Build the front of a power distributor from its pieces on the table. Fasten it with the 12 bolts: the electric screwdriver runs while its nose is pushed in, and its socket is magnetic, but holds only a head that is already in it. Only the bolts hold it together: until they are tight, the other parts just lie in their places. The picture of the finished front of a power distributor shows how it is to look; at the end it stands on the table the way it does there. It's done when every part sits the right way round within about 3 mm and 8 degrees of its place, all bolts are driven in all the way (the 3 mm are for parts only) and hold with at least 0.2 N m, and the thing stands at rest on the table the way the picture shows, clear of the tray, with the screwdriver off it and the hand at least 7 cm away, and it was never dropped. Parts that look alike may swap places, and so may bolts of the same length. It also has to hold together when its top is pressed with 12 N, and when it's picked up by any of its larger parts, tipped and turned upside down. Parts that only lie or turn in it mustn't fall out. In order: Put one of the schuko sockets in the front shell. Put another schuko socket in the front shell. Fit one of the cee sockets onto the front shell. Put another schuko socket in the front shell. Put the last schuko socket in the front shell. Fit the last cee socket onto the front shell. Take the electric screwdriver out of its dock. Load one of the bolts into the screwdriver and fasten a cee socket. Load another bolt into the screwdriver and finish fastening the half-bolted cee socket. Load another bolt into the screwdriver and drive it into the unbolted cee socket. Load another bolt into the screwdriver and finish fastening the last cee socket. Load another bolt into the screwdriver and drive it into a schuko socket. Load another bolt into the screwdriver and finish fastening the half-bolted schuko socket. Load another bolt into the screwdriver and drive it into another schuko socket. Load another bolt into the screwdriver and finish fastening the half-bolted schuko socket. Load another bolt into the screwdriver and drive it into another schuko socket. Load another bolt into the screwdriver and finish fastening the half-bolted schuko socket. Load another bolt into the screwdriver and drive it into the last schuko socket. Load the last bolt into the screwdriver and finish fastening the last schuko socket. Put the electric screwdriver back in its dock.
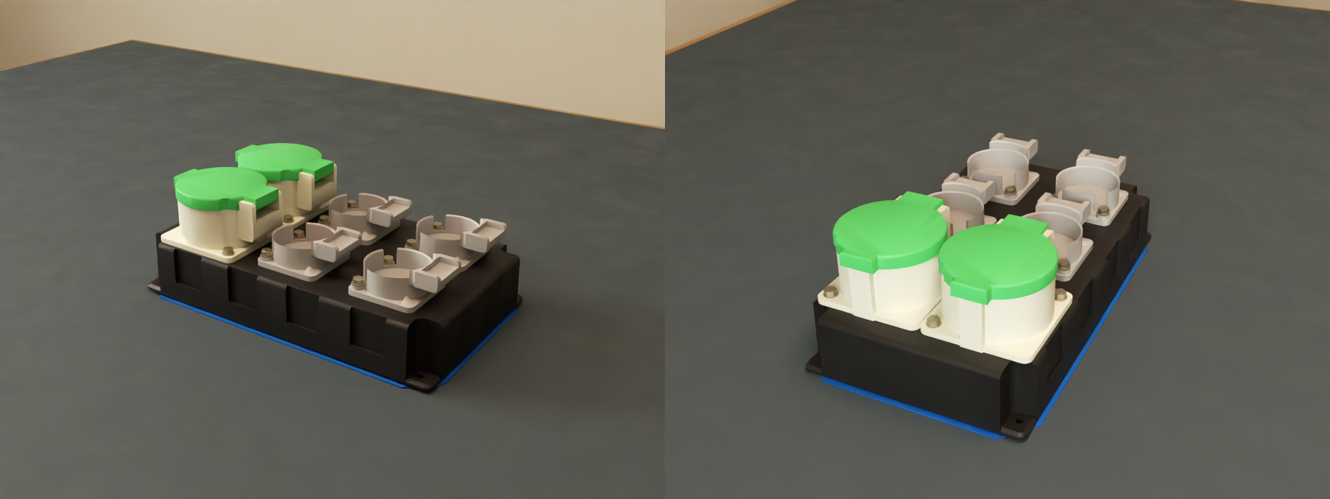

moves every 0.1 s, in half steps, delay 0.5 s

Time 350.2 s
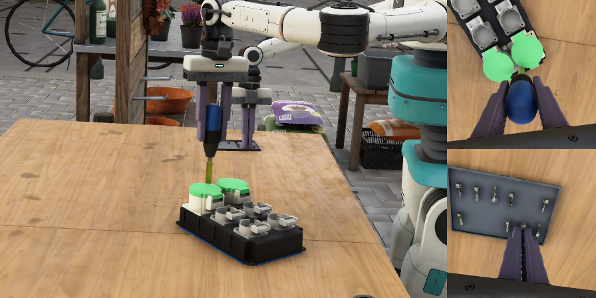C516 R527654778502599483598501518003e594562805 L500609631499600497405499470036e555542581

L502514499
L502514499
L502514499
hold
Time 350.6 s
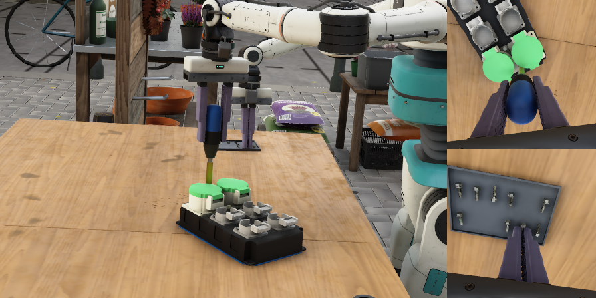C516 R527654778502599483598501518003e594562805 L500610631499600497405499469036e555542581

L502516499
hold
L502516499
L502518499
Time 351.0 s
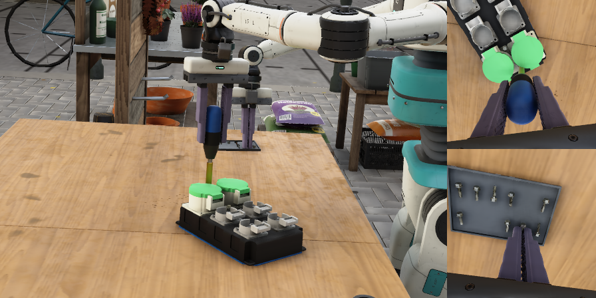C516 R527654778502599483598501518003e594562805 L500610631499600497405499469036e556544581

hold
hold
hold
hold
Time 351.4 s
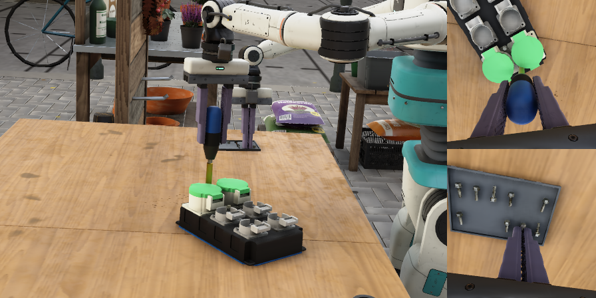C516 R527654778502599483598501518003e594562805 L500611631499600497405498469036e556544581

hold
L502518499
hold
hold
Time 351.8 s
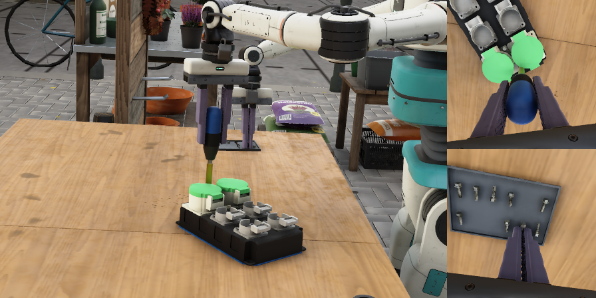C516 R527654778502599483598501518003e594562805 L500611631499600497405498469036e555544581

hold
hold
hold
R499498498 L502516499
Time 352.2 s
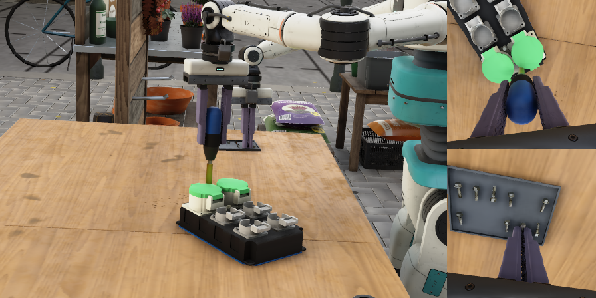C516 R527654778502599483598501518003e594562805 L500611631499600497405498469036e555545581

R499492498
R494478496498498501500 L502516499
R488466493500494504500 L502516499
R480462483501490511500 L502516499
